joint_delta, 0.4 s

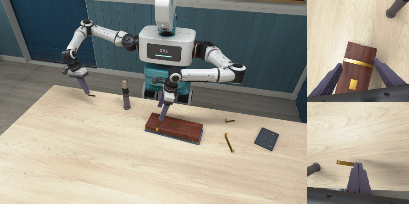R joints 45 105 -53 111 -68 77 23, 311 -455 99, 1 25 -97, -30 -92 -25, 0. L joints 95 33 -90 109 -82 77 2, 412 45 124, -1 -25 -97, -96 -28 8, 91. Torso joints 281. Base. Camera 1334 226 938, -76 -18 -62, -24 97 0

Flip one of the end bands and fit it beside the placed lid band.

R525402539482616521419500 L462602551523557415628478
